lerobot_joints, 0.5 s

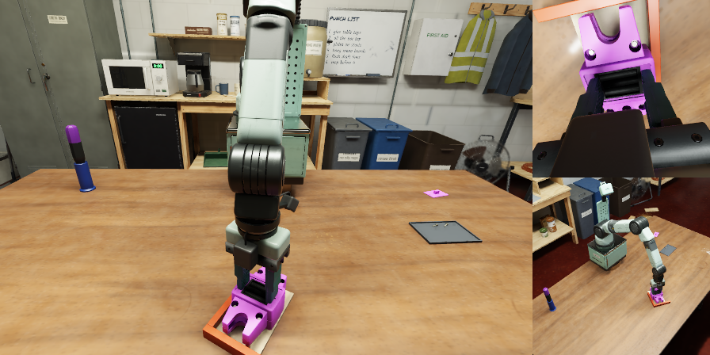R joints -3 58 -7 90 11 32 22, 531 -43 823, 0 1 -100, -53 -85 -1, 47. Camera 877 -56 1187, -91 6 -41, 5 100 3
{"j1.pos": -2.9, "j2.pos": 58.1, "j3.pos": -6.5, "j4.pos": 90.5, "j5.pos": 10.8, "j6.pos": 32.3, "j7.pos": 21.9, "grip.pos": 50}

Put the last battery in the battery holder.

{"j1.pos": -3.2, "j2.pos": 55.5, "j3.pos": -6.8, "j4.pos": 91.5, "j5.pos": 10.6, "j6.pos": 33.9, "j7.pos": 22.1, "grip.pos": 51}
